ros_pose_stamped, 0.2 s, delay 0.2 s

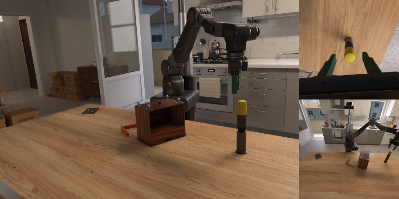R 539 474 281, -2 -1 -100, -100 -6 2, 62. Base. Camera 1608 633 503, -86 -45 -23, -45 89 -7
pose: {position: {x: 0.5395, y: 0.4738, z: 0.2810}, orientation: {x: 0.727, y: -0.687, z: -0.003, w: 0.010}}
gripper: {position: 0.0620}
base: {forward: 0.0000, left: 0.0000, turn_left: 0.000}

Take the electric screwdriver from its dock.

pose: {position: {x: 0.5363, y: 0.4978, z: 0.2600}, orientation: {x: 0.709, y: -0.705, z: 0.000, w: 0.003}}
base: {forward: 0.0000, left: 0.0001, turn_left: 0.000}
